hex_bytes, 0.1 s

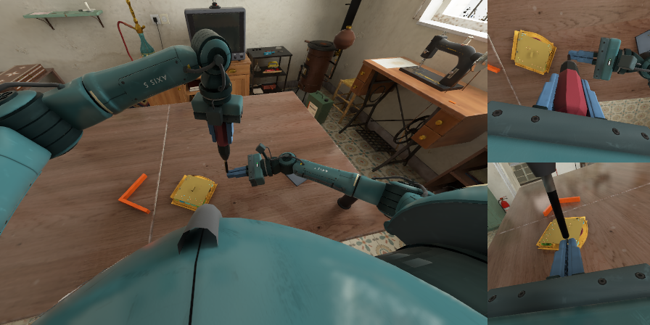R -49 493 348, -96 28 -2, -2 0 100, 2. L -60 312 345, 0 100 0, 99 0 -14, 33. Base. Camera 583, 0 77 63, 100 0 0

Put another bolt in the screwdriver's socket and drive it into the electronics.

800800800800800800FFF7FC800809800800800FFF800800800
